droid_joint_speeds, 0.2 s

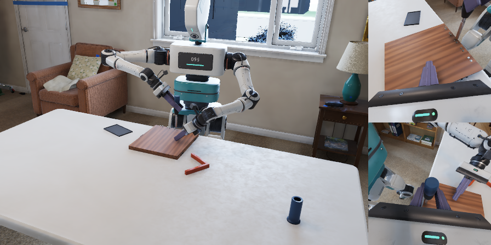R joints 92 62 -104 133 -74 36 -32, 328 -43 154, 1 74 -67, 100 -1 0, 32. L joints 60 20 -67 66 -75 77 -80, 473 -22 37, -29 -66 -69, -91 41 0, 0. Torso joints 315. Base. Camera 2027 330 767, -91 -19 -37, -21 98 3

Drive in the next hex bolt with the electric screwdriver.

[-0.04, 0.09, 0.00, 0.01, 0.04, 0.03, -0.11, 0.87, 0.00, 0.00, 0.00, -0.01, 0.00, 0.00, -0.01, 1.00, 0.000, 0.000, 0.000, 0.00]
